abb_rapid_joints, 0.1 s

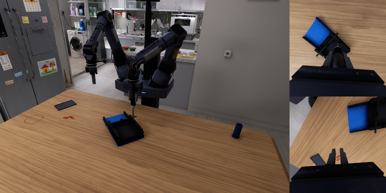R joints -26 16 -27 111 -15 55 54, 401 -233 260, 0 1 -100, 71 71 1, 13. L joints -1 36 23 98 -37 61 43, 463 102 228, 0 0 -100, 1 100 0, 32. Torso joints 552. Base. Camera 1300 501 723, -83 -32 -46, -37 93 3
T_ROB_R: MoveAbsJ [-26.4,16.2,-27.5,111.2,-15.1,55.1,53.6], vmax, fine, tool0;
T_ROB_R: g_MoveTo 13.2;
T_ROB_L: MoveAbsJ [-1.3,36.3,23.0,98.3,-37.4,61.2,43.1], vmax, fine, tool0;
T_ROB_L: g_MoveTo 31.7;
Set_torso [552.4];
Set_base [0.0,0.0,0.0];

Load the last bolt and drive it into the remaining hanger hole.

T_ROB_R: MoveAbsJ [-26.4,16.3,-27.5,111.2,-15.1,55.1,53.5], vmax, fine, tool0;
T_ROB_L: MoveAbsJ [-0.7,36.8,22.3,99.6,-38.2,59.3,43.3], vmax, fine, tool0;
T_ROB_L: g_MoveTo 21.8;
